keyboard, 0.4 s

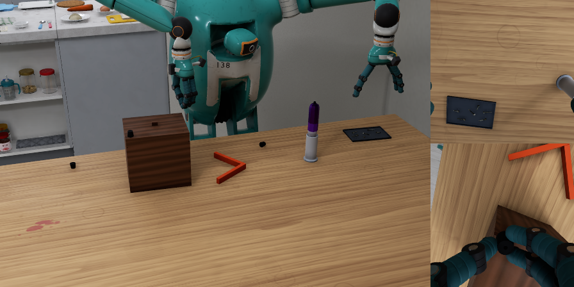R -107 668 1627, 1 100 0, 60 0 -80, 6, tips 0 -12 146, 12 11 147, -12 11 147. L 504 638 1638, 1 100 0, -96 1 -26, 126, tips 0 75 145, 12 -74 147, -12 -74 147. Base. Camera 1650, -1 45 89, 100 1 0

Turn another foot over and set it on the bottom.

R> a20 f11 s9 e1 x6
